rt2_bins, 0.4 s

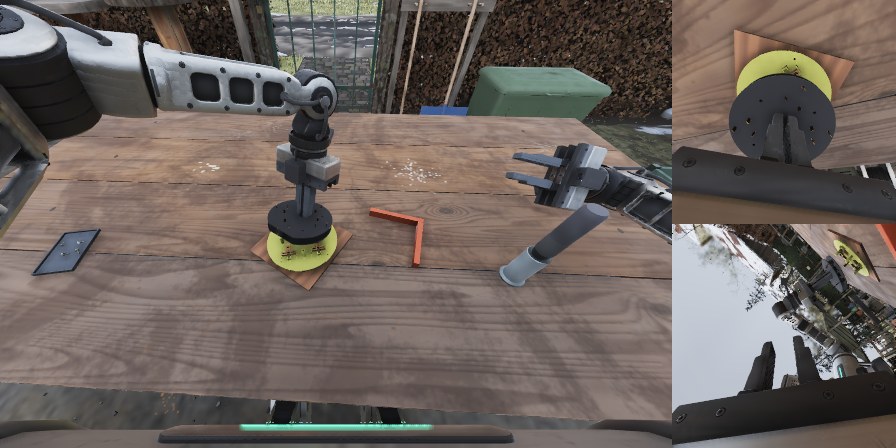R 458 -333 189, 12 98 18, -59 21 -78, 24. L 438 65 97, -22 14 -97, -56 -83 0, 5. Base. Head 0 50. Camera 117 0 433, 64 0 -77, 0 -100 0

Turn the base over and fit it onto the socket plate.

0 128 128 128 128 128 128 200 128 129 118 128 128 128 255 128 128 128 128 128
